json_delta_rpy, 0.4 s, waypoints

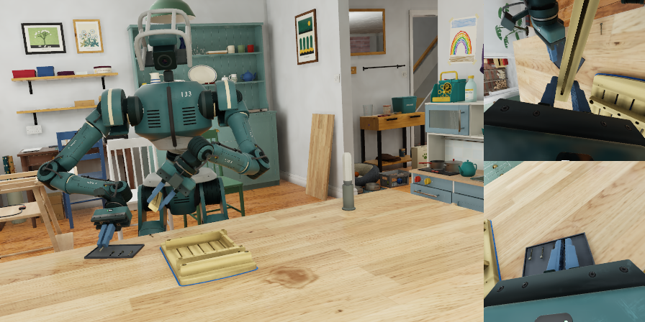R 482 -220 34, 83 -19 -53, -26 -96 -7, 6. L 484 -55 139, 0 -70 -71, 0 71 -70, 27. Base. Camera 1741 74 447, -98 11 -16, 12 99 -8

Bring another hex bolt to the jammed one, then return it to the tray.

{"right": {"position": {"x": 4.1, "y": -4.8, "z": 25.5}, "rotation": {"roll": 16.1, "pitch": 4.5, "yaw": -1.9}, "grip": 0.00}, "left": {"position": {"x": 0.2, "y": 0.2, "z": 0.2}, "rotation": {"roll": -0.1, "pitch": 0.0, "yaw": -0.1}, "grip": 0.00}}
